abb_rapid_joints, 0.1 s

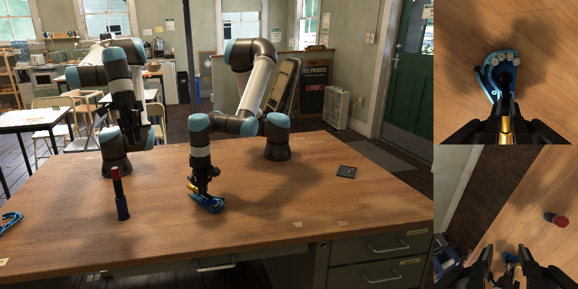R joints 2 -13 112 120 82 57, 526 -239 335, 37 14 -92, -73 -56 -38, 42. L joints 36 22 106 128 90 71, 441 -18 72, 0 0 -100, 58 -82 0, 11. Camera 1472 -83 659, -92 12 -37, 14 99 -4
T_ROB_R: MoveAbsJ [1.9,-13.2,111.7,120.4,82.5,57.3], vmax, fine, tool0;
T_ROB_R: g_MoveTo 42.5;
T_ROB_L: MoveAbsJ [35.6,22.1,106.4,127.7,89.9,70.9], vmax, fine, tool0;
T_ROB_L: g_MoveTo 10.8;

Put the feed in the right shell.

T_ROB_R: MoveAbsJ [-0.7,-9.7,105.3,109.6,84.6,56.4], vmax, fine, tool0;
T_ROB_L: MoveAbsJ [35.8,22.7,107.0,129.2,90.1,71.0], vmax, fine, tool0;
T_ROB_L: g_MoveTo 0.1;
